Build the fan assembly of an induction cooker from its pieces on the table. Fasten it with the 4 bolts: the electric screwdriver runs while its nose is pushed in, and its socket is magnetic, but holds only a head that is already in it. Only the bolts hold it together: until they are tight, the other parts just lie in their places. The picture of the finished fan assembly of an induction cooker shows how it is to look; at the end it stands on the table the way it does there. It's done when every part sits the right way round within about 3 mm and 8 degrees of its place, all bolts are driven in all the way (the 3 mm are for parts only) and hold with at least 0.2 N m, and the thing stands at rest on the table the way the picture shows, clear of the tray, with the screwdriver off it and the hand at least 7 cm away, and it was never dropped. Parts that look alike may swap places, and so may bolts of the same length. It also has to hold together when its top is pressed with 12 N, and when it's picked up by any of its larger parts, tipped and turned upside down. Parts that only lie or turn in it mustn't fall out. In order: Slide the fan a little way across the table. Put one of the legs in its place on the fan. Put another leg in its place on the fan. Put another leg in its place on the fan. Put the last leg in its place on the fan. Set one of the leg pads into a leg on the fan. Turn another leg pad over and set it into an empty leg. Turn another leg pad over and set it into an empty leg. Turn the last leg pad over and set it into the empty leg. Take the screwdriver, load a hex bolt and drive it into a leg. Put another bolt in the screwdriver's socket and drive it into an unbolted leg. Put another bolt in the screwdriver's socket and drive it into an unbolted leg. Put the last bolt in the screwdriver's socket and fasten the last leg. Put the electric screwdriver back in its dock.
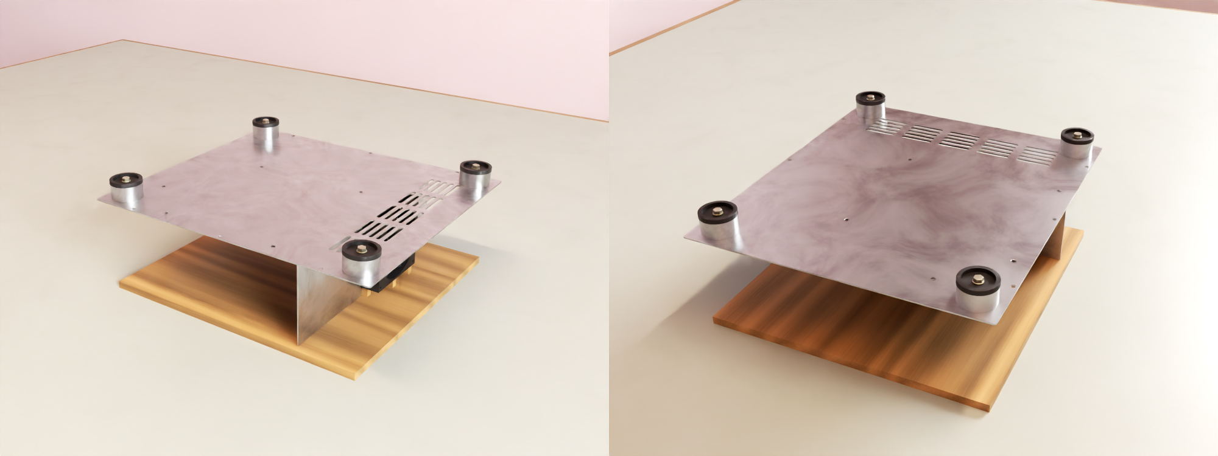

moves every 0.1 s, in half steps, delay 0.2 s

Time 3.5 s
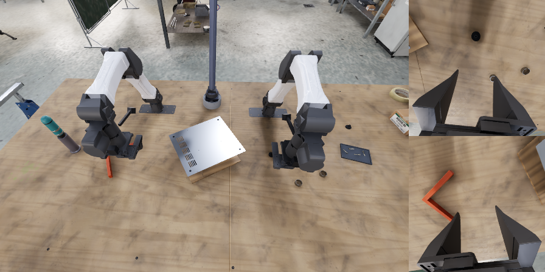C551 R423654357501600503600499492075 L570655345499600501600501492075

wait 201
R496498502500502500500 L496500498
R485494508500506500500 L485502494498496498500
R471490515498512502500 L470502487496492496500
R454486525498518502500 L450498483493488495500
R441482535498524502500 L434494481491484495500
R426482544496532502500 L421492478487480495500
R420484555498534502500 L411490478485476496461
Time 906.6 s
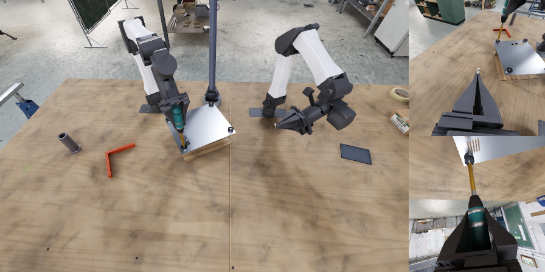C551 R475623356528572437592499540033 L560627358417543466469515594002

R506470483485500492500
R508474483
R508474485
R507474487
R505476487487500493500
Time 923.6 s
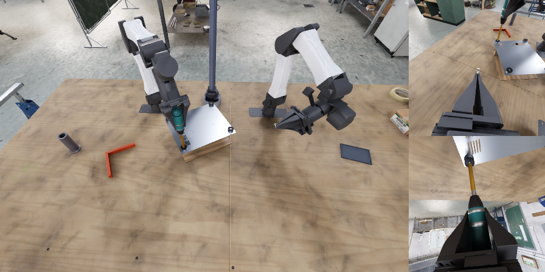C551 R475625356527572436592500539033 L560627358417543466469515594002

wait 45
R509476489
R511478489
R509480489491500495500
R503482488491502495500
R498482484
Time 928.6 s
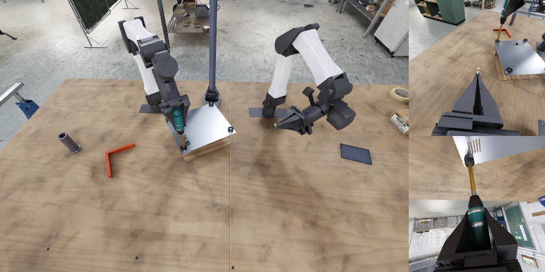C551 R475625356528572436592500540033 L560627358417543466469515594002

R498482484491502495500
R500482486
R507482487
R511480489491500495500
R511480491
hold
R504482485
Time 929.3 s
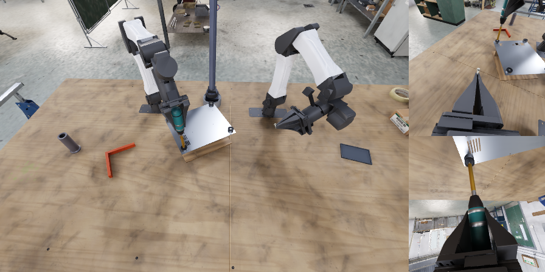C551 R475625356528572436592500539033 L560627358417543466469515594002

R500482484491502495500
R500482482
hold
R508482485
R515482488489498495500
R515482490
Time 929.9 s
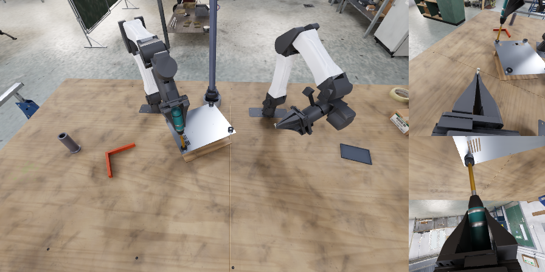C551 R475625355527572436592499539033 L560627358417543466469515594002

R511482489
R504480485491500495500
R500480484491502495500
R500478484
hold
R507478489
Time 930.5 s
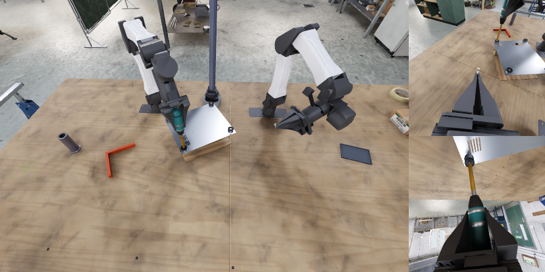C551 R475625355527572436592500539033 L560627358417543466469515594002

R513478491489498495500
R513480491
hold
R507478487
R502478484489502495500
R502478484
hold
R511478487
R515478490489498495500
R515478490
hold
R515478488489498493500
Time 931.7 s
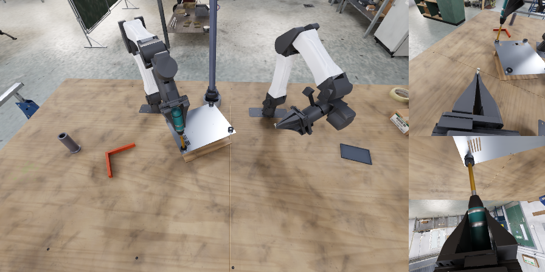C551 R475625355527572436592500539033 L560627358417543466469515594002

hold
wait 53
R508488495496500496500
R498504502502500500500
R492524515511500505500
R489546529521500510500
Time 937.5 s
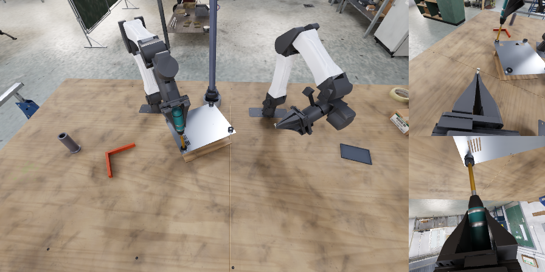C551 R475625355527572436592500539033 L560627358417543466469515594002

R481566542530500515500
R474586555538500520500
R470594560541500522500
R470592558541500522500
hold
R468590558
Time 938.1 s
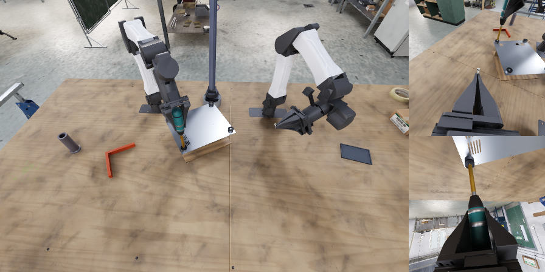C551 R475626356527573437592500539033 L560627358417543466469515594002

R468590558
hold
hold
hold
R470592558
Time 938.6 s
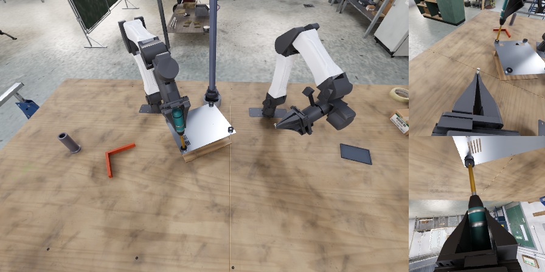C551 R475626356527572436592501539033 L560627358417543466469515594002

hold
hold
R468588558
hold
hold
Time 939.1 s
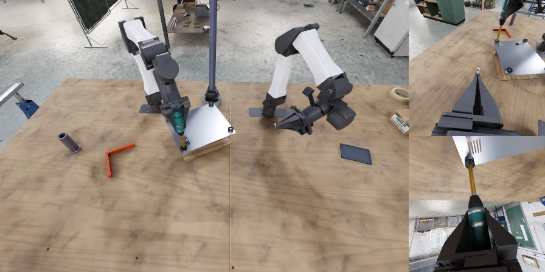C551 R475627355526572436592501539033 L560627358417543466469515594002

hold
hold
hold
R470590558
hold
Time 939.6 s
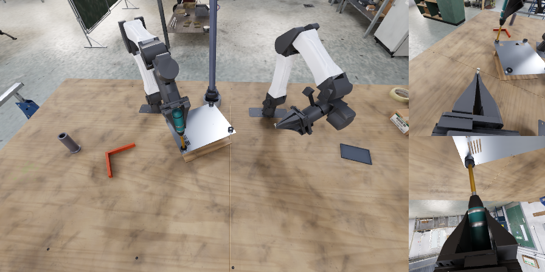C551 R475627355526572436592501539033 L560627358417543466469515594002

R468590558
hold
hold
R470590558
hold
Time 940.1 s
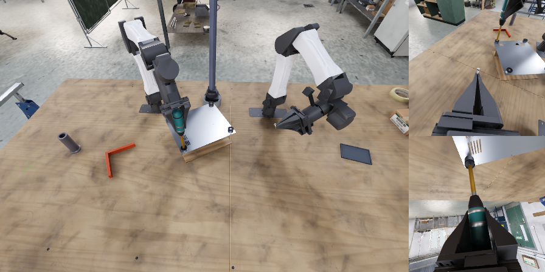C551 R475627355526572436592501539033 L560627358417543466469515594002

hold
R470590558
R470592560
R468592558
hold
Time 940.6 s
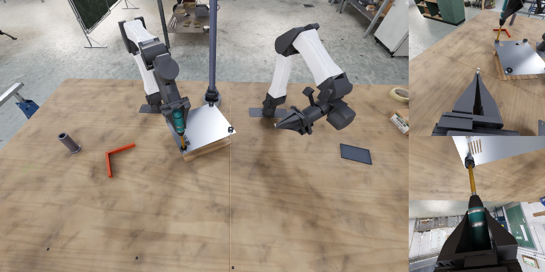C551 R475627356527572436592501539033 L560627358417543466469515594002

R470590560
hold
hold
hold
hold
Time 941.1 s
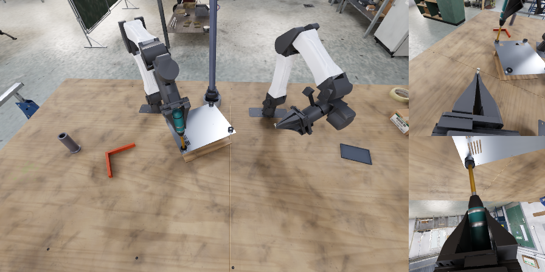C551 R475627356527572436592501539033 L560627358417543466469515594002

R470592560
hold
hold
hold
hold
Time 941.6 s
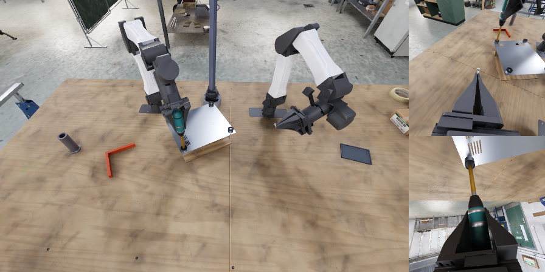C551 R475628356527572436592501539033 L560627358417543466469515594002

R468592558
hold
R470590560
hold
hold
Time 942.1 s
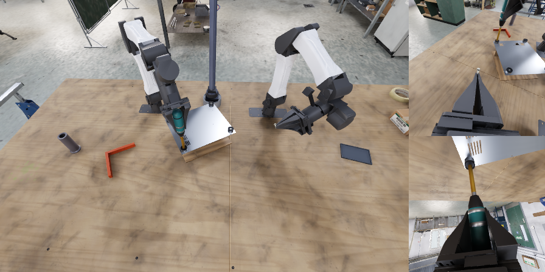C551 R475628356527572436592501539033 L560627358417543466469515594002

hold
hold
R470592560
hold
hold
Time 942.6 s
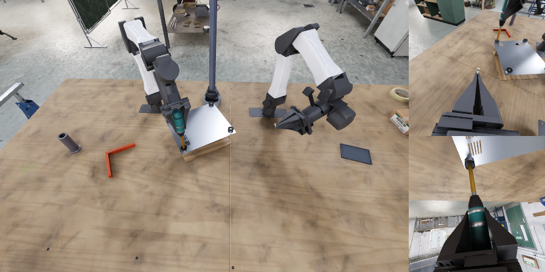C551 R475628356527572436592501539033 L560627358417543466469515594002

hold
R468590560
hold
hold
hold
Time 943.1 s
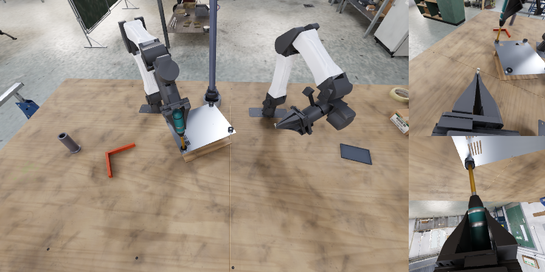C551 R475628356526572436592501539033 L560627358417543466469515594002

hold
hold
hold
hold
hold
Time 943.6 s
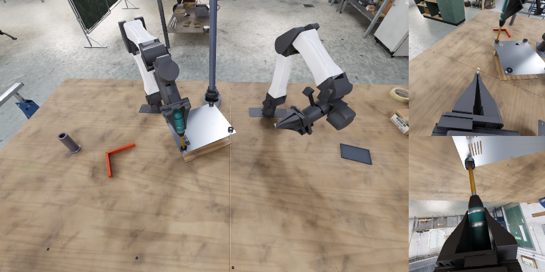C551 R475628356527572437592501540033 L560627358417543466469515594002

hold
hold
hold
hold
hold
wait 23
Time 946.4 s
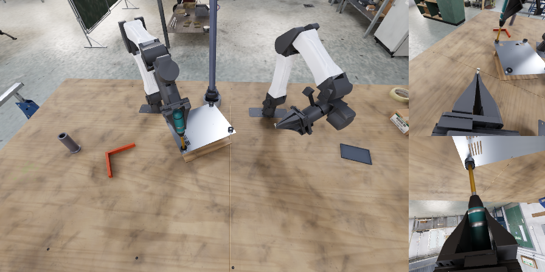C551 R475628356527572437592501540033 L560627358417543466469515594002

hold
hold
hold
hold
hold
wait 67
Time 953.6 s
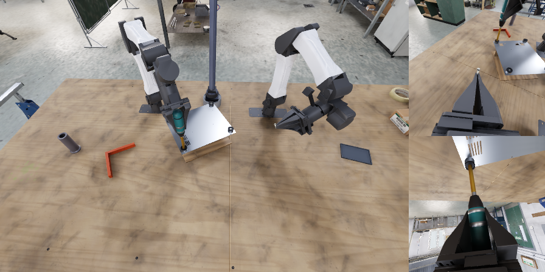C551 R475628356527572437592501540033 L560627358416543466469515594002

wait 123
R472582553538500520500 L498500500
R479562543530500517500 L492506501500506498500
R487542530521500512500 L484514502502512496500
R490526517513500507500 L470520503502518496500
R497506506504500502500 L458522507502524496500
R506484495496500496500 L447528510502530496500
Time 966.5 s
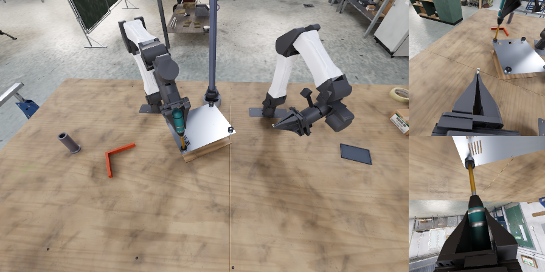C551 R475627355527572436592501540033 L557629359415544471475515596002

R513468489485500496500 L441534511504534496500
R519460494475500497500 L437536511504538496500
R524452499466502500500 L437534509501538494500
R528444503456504503500 L437536509501538494500
R531440507452504505500 L439536511502536496500
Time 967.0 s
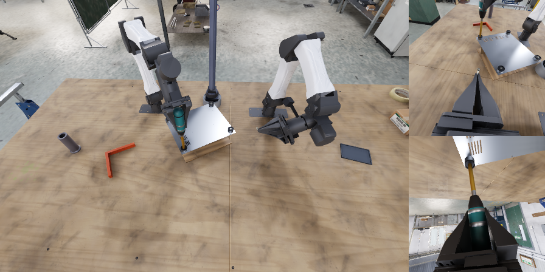C551 R477626357524569432592506539033 L542636361412547496503513599002

R531442509450504505500 L447534510502534496500
R527444511450506503500 L453528511502532496500
R525446511452506503500 L457524509502528496500
R521448510456506501500 L459520511504524496500
R517450508464504500500 L463514512504520496500
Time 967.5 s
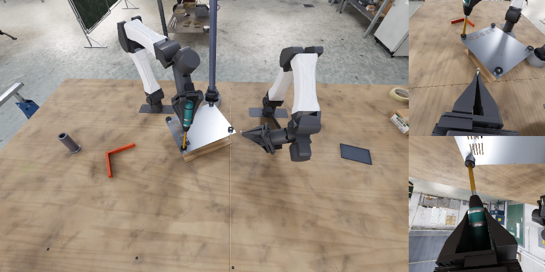C551 R482627364513553416589531534033 L529644363415549521530512595002

R513448505472504497500 L467504514502514498500
R508450497483504496500 L475492511498508500500
R505446491489502493500 L481486508498504502500
R507430491491500491500 L486484504496502502500
R513418491491498487500
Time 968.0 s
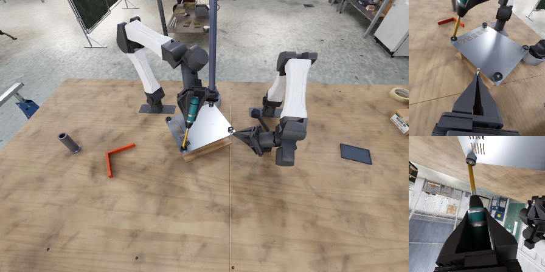C551 R482626367510549413587539532033 L523644366418549529538510592002

R515418494490494483500 L494486499
R518426496492486479500
R520438498491480475500
R520442498491476471500 L498488498
R524440499488472467500 L498490496496500502500
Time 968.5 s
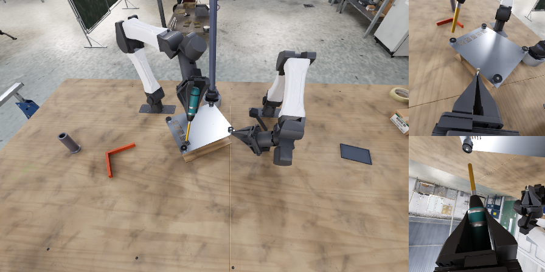C551 R485617368521550416585532541033 L522644366418549529538510592002

R524444501486468467500 L498492498
R526446503485466469500 L500492498
R529446505483466470500
R529440505479466470500 L498494500498502502500
R527436505477466470500
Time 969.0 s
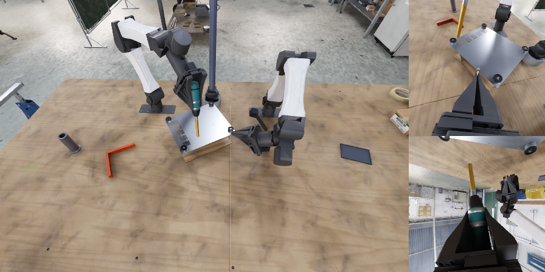C551 R490614371551545426575518563033 L522644366418549529538510592002

R525434505475466471500
R525432507471468471500 L500496500
R525432507469466473500
R523432508467466473500 L498496500500500500500
R521432508467468473500
